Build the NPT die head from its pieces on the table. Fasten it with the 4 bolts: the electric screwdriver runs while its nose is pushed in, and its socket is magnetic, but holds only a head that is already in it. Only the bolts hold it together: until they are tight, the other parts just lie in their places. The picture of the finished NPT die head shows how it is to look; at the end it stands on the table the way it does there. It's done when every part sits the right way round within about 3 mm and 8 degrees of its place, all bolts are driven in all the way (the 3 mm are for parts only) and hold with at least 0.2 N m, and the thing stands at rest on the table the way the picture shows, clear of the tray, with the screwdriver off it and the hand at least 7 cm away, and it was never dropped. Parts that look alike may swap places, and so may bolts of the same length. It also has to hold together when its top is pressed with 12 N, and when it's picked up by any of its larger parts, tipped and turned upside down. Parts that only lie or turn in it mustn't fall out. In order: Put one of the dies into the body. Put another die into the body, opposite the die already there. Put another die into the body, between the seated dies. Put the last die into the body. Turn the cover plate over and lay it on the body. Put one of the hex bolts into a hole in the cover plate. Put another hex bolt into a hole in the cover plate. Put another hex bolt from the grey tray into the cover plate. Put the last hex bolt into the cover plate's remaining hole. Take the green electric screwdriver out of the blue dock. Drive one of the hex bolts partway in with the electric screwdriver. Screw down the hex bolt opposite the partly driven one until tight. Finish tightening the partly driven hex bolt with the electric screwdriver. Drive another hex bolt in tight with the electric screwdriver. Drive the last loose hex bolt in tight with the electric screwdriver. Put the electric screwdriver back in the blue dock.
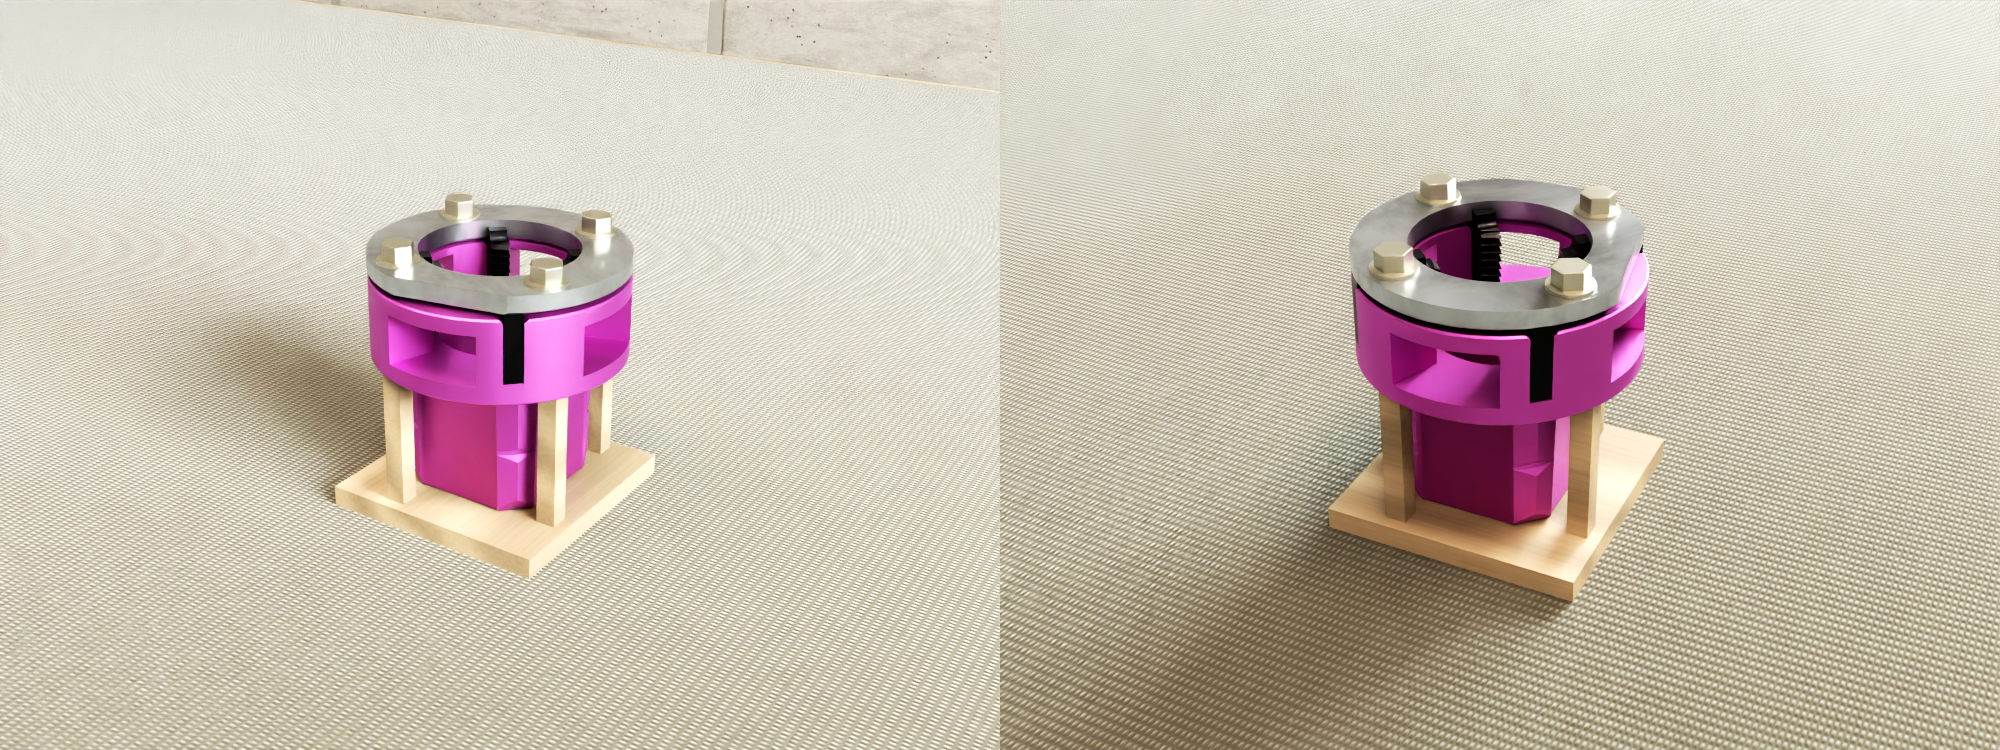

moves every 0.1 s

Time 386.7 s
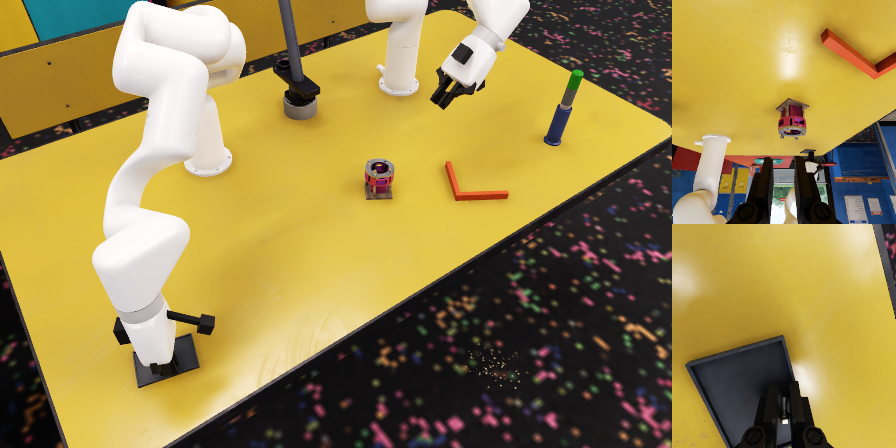C546 R421719372509599487514486402010e432610471 L561679531442571459558500419019e547584636

R500500500500500500495
R500500500500500500495
R500500500500500500492
hold
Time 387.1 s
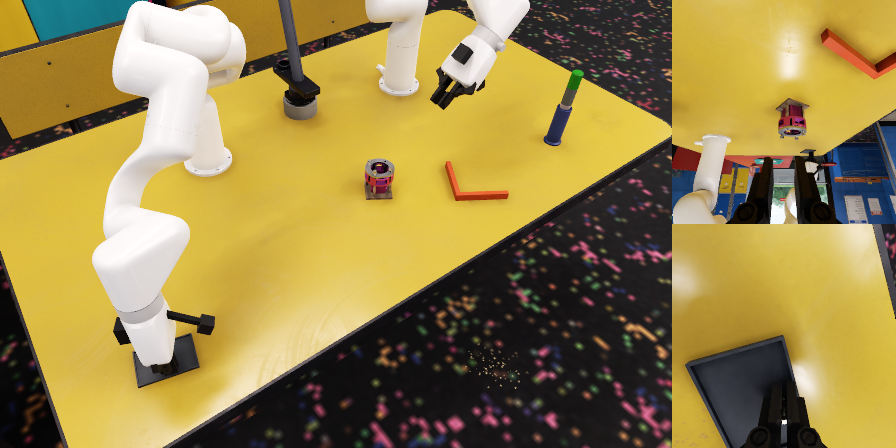C546 R421719372509599487514486402004e433610471 L561679531442571459558500419019e547584636

hold
hold
hold
R500498500 L499500499
R500495500 L497500497
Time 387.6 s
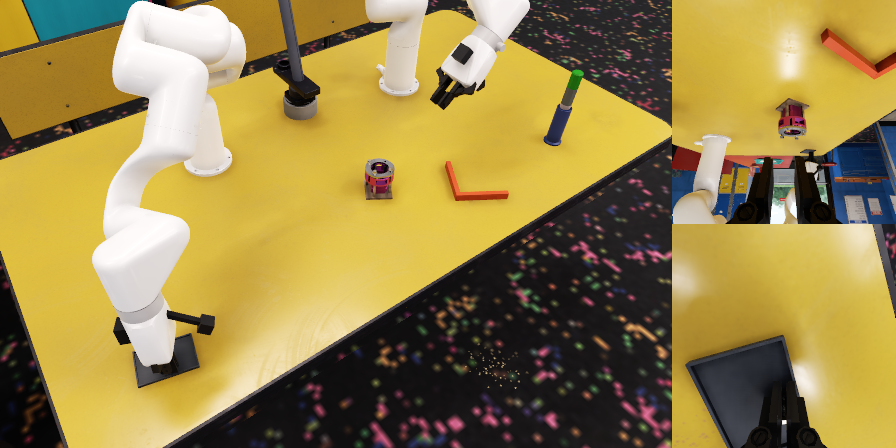C546 R421719372509599487514486402004e432610471 L561679531442571459558500419019e547584636

R500487500 L490500492
R500478500 L481500485
R503473504501503499500 L470500476
R508476511503507497500 L464500469
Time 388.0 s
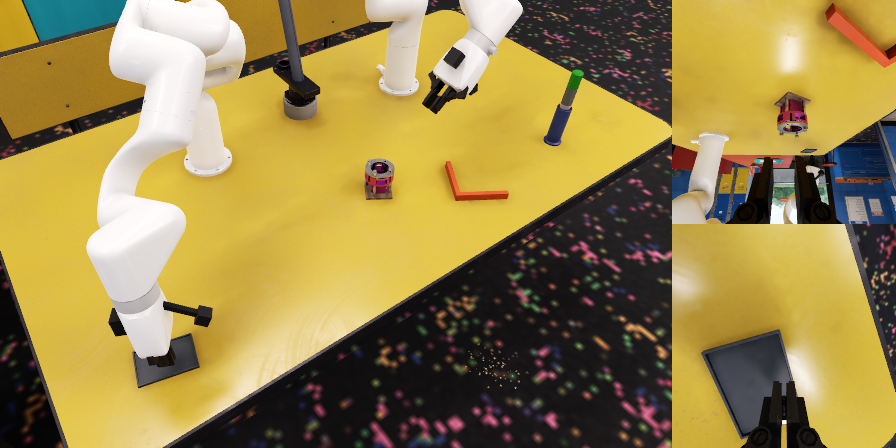C546 R421711373509599486513485402004e432606475 L554679525442571459558501418019e548584633

R516484522506514496500 L460500466
R524488532508521494500 L457501465
R531491539510526492500 L457502464
R532494543511529492500 L456501464
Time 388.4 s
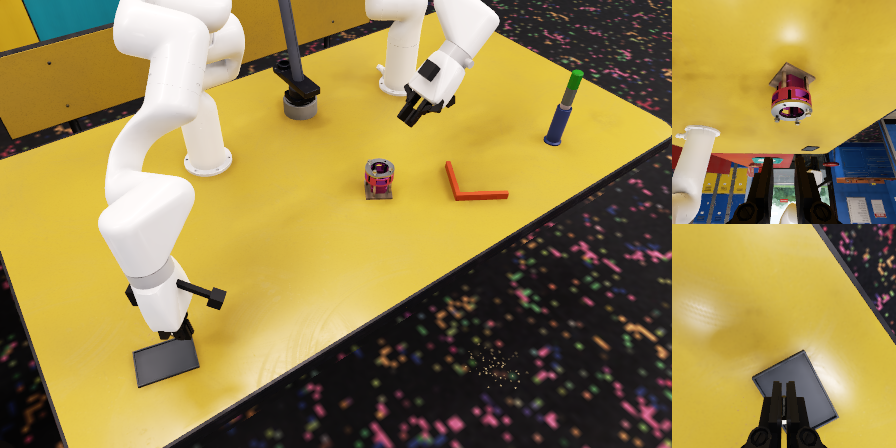C546 R428706382513599492491493401004e433599483 L539679513442571460558501418019e548583623

R534493545513530492500 L456501464
R535492544513529493500e501485526 L458500465
R533493544514529494500 L460500467
R534493544515528495500 L463499469
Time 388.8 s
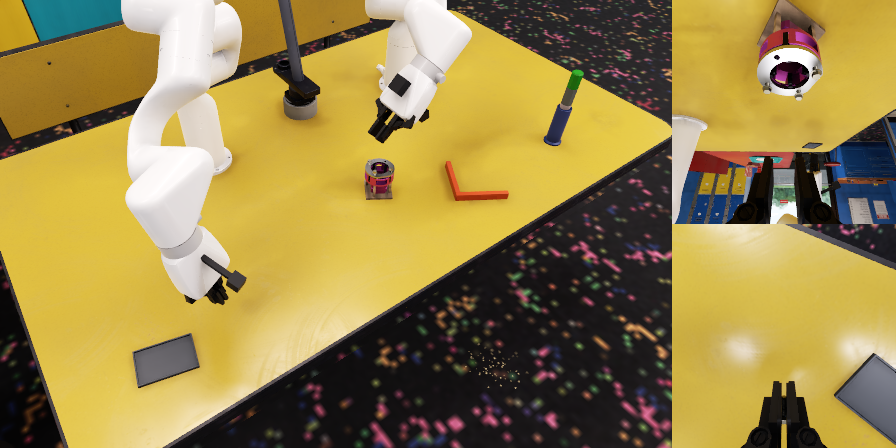C546 R443703403524597502447515417004e432592494 L520680497442571460558501418019e546584610

R533492545516528495500 L470500475
R533491545516529496500 L479500483
R534491546517529497500 L490499490
R534492545517528497500
